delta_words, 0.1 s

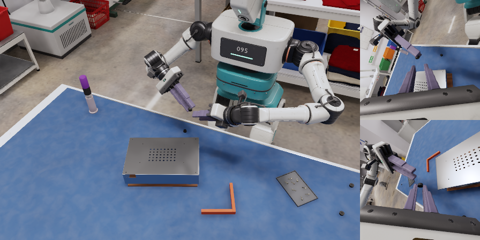R 0 870 967, 58 52 -63, -59 80 11, 17. L 35 860 900, -63 53 57, 72 67 18, 27. Base. Camera 1111, -3 70 72, 100 5 0

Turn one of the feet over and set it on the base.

R right 22 up 14 near 13 tipnear 5 ccw 6 tipleft 5 close 5 L right 0 B500500500
